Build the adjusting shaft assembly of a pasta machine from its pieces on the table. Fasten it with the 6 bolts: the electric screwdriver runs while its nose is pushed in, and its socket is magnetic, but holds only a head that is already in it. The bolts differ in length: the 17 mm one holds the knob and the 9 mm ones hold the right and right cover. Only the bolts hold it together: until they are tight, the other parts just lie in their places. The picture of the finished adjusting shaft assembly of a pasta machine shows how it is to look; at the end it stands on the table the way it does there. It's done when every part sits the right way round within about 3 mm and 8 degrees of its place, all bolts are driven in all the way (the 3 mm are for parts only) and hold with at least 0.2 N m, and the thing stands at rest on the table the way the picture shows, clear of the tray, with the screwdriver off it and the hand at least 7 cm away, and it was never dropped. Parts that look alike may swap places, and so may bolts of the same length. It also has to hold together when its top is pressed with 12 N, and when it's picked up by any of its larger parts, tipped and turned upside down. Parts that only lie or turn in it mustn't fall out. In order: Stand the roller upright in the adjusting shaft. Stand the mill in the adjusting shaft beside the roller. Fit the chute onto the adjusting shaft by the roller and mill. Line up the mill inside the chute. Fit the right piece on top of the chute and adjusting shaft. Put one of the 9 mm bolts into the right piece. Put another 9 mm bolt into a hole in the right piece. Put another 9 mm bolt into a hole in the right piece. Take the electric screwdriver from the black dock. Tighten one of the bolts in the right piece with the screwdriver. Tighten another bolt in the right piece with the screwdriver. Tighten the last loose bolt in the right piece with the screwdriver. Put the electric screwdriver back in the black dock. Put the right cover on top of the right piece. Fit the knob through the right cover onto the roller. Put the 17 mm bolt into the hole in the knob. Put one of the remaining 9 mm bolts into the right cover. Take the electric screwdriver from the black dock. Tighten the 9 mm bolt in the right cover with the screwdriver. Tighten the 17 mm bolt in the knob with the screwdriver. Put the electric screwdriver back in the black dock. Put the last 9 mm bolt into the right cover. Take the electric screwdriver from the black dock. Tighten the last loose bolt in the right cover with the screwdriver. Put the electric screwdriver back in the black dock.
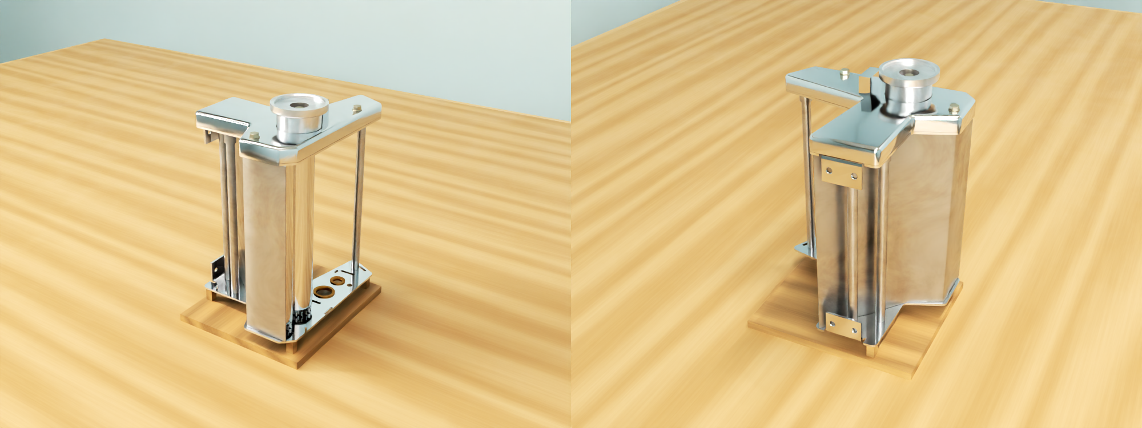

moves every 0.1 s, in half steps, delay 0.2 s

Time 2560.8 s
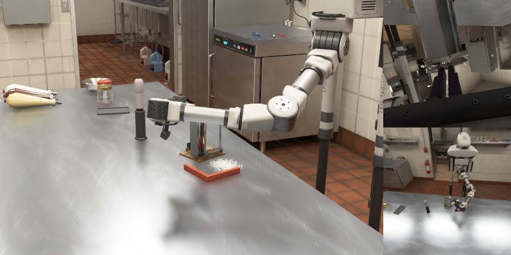C517 R500618671544524586411500545006e565607616

R500504500e502494494
R500508500
R500510500e502488492
R500512500
hold
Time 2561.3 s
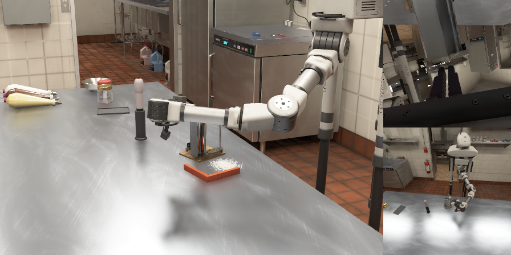C517 R500618671544524587411499545006e565606615

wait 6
R500510500
R498506498
R498504496
hold
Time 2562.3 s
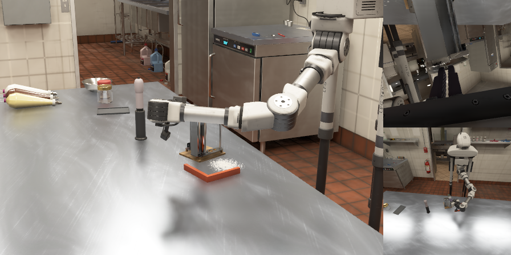C517 R500618671544523587411499545006e564605615

hold
R502502498
hold
R502502500
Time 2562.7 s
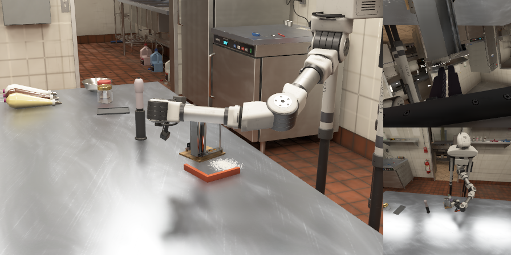C517 R500618671544524587411500545006e564604615

R500502502
hold
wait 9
Re501536524
hold
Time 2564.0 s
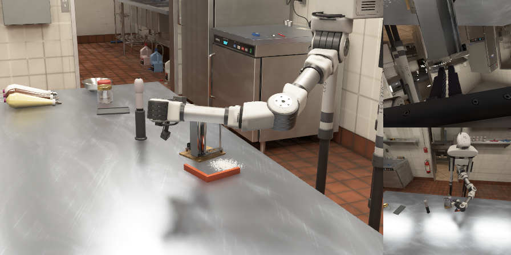C517 R500618671544524586411500545006e565604615

hold
hold
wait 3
R498504500e500494496
R498506500
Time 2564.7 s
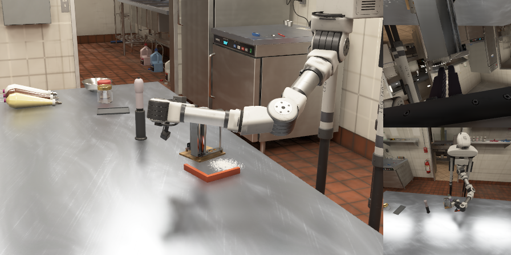C517 R500618671544524587411500545006e565609618

R500500500500500500500
hold
hold
hold
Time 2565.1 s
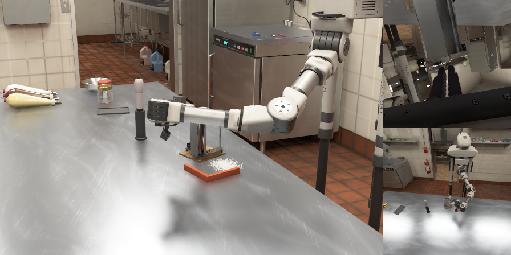C517 R500618671544524587411500545006e564608617

hold
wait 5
R498500500
R496502498
R498502498
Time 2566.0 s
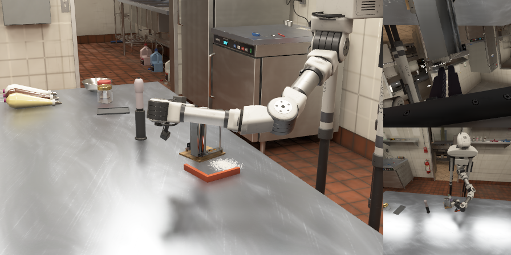C517 R500618671544524587411500545006e565608617

R502502498
hold
hold
R502502500
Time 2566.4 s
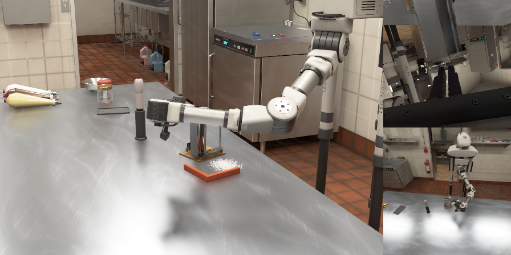C517 R500618670544524587411499545006e564608617

R502502502
hold
R500502502
hold
hold
R498502500
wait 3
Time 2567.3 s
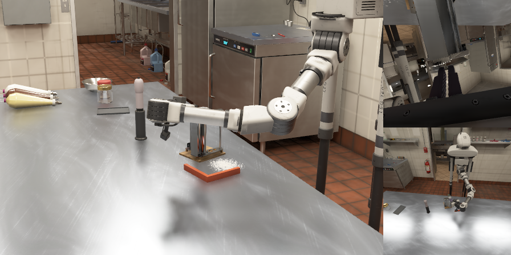C517 R500618671544524587411500545006e564608617

hold
hold
Re499530522
hold
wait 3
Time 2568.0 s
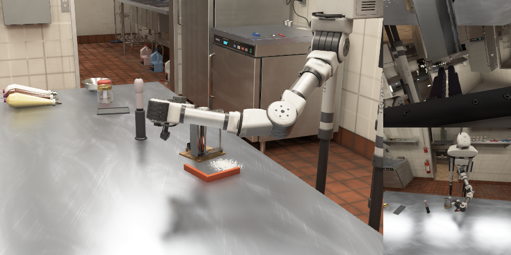C517 R500618671544524587411499545006e564612620

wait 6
R500504500e502494496
R500506500
R500508500e502488490
R500500500e500502500
hold
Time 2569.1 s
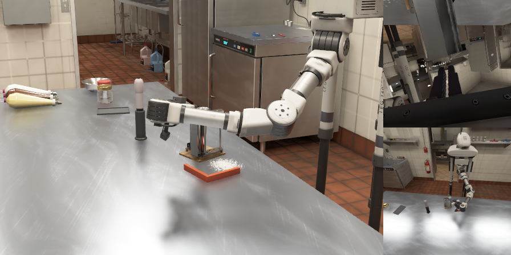C517 R500618671544523587411499545006e564611620

hold
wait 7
R500502500
Re502492492
hold
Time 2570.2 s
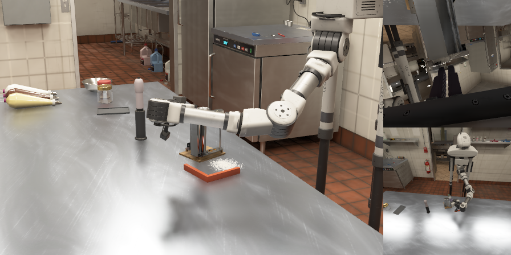C517 R500618671544524587411500545006e564611620

hold
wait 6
R498502498
R496502498
R498502496
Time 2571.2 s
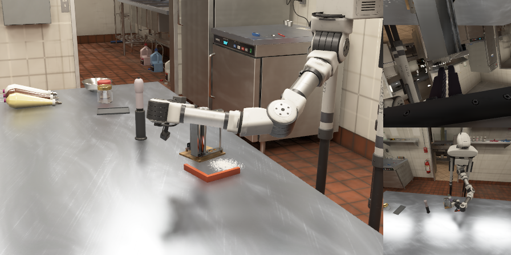C517 R500618671544524587411499545006e564610619

hold
R504502498
R504500500
R504500502
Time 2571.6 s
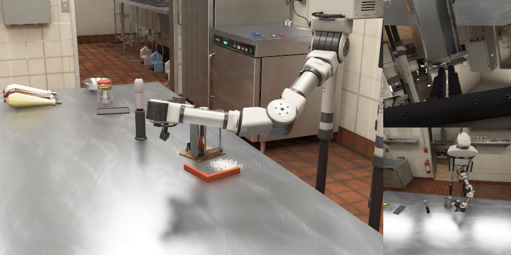C517 R499618670544524587411500545006e564610619

R502502504
hold
R500502506
hold
R500502504
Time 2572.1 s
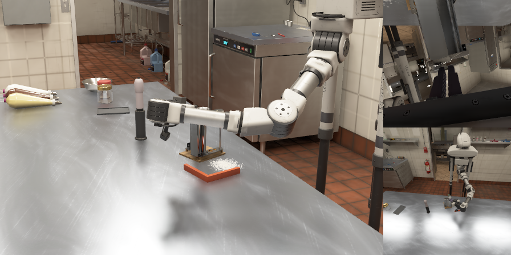C517 R500618670544524587411499545006e564610618

hold
R500502502
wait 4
Re501522518
hold
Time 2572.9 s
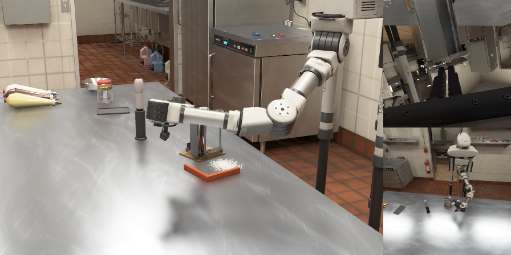C517 R500618670544524587411500545006e564610619

hold
hold
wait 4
R500504502e502492494
R500506502
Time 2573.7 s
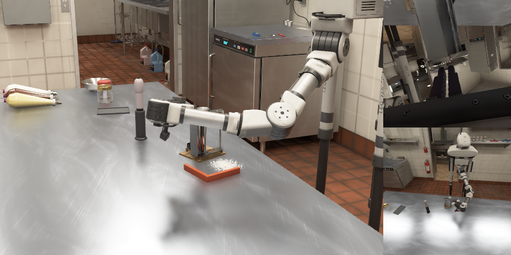C517 R500618670544524587411499545006e564613621

R500500500
hold
hold
hold
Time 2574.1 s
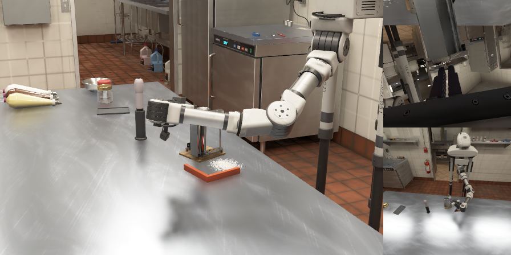C517 R500618670544524587411500545006e564612620

hold
hold
hold
hold
hold
hold
R500500502
R500502502
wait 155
R502498504e502490490
R502496506
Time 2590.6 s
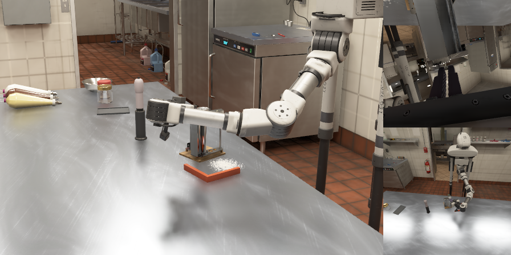C517 R500618670544524587411499545006e564612620

R504498508e506490488
R504500508
hold
hold
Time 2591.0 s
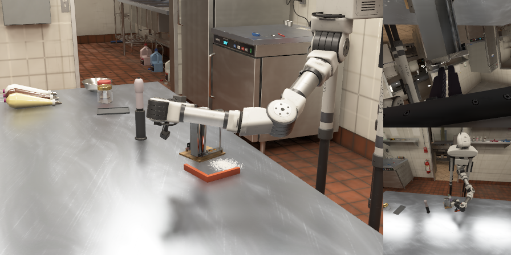C517 R500618671544524586411500546006e564610618

hold
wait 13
R500498498e502492494
R502498498
hold
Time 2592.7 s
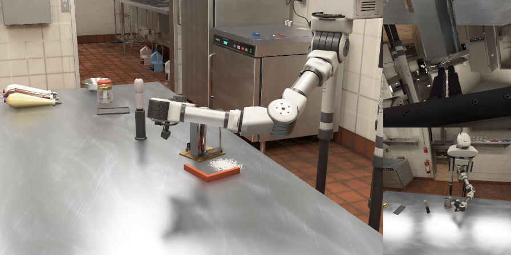C517 R500618672544524587411500545006e565610618

R500500500
hold
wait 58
Re502490494
R500502500
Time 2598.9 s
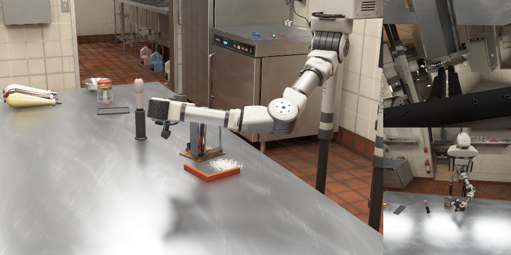C517 R501617672544524587411500545006e565609617

R500502498e500486490
R500504498
R498504498e500484492
hold
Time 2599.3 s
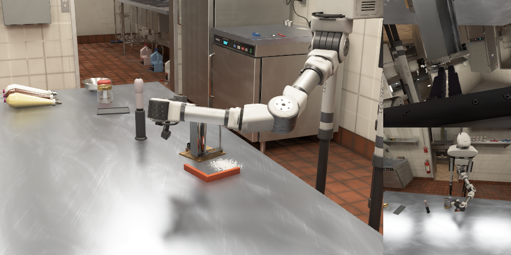C517 R501618672544524586411500545006e565607616

R500500500e502506502
hold
hold
hold
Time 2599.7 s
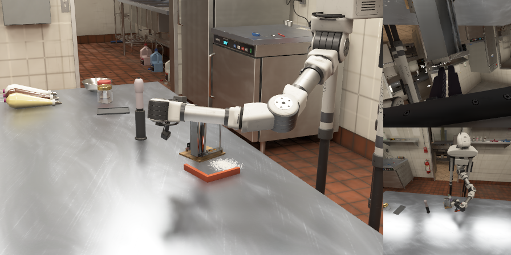C517 R500618671544524587411499545006e565605615

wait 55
R500502502
R498502502
hold
hold
R500502498
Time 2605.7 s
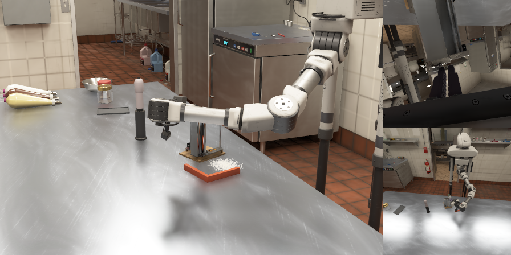C517 R500618672544524587411500545006e565606615

hold
R500502498
R502502498
hold
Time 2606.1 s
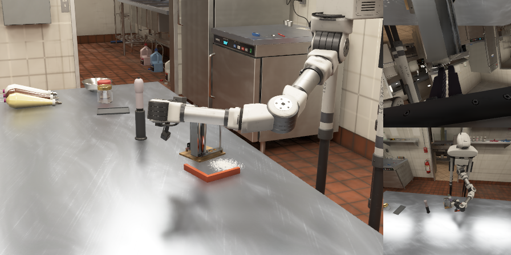C517 R500618672544524587411500545006e565606615

R500502500
R500502502
R498502502
hold
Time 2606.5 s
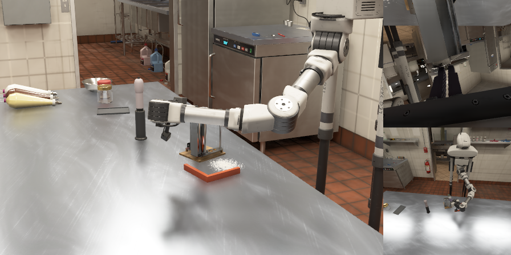C517 R500619672544524587411500545006e565606615

R498500500
R498502498
hold
R498502496
R500502496
R502502498
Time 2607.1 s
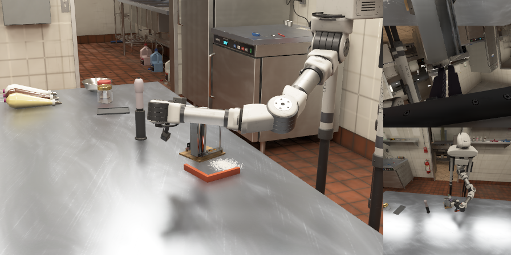C517 R500619672544524586411500546006e565606616

hold
R502502500
hold
R498502502
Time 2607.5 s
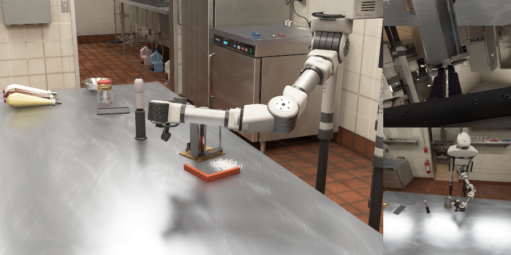C517 R501619672544524587411499545006e565607616

hold
R498500500
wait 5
Re499554540
hold
